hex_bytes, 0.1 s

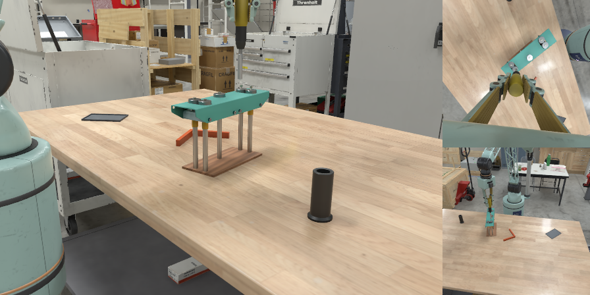R 52 -9 1154, -1 100 -1, -100 -1 -9, 34. Base. Camera 371, 0 30 96, 100 0 0

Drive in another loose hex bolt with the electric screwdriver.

7F47EC817800800800FFF800800800
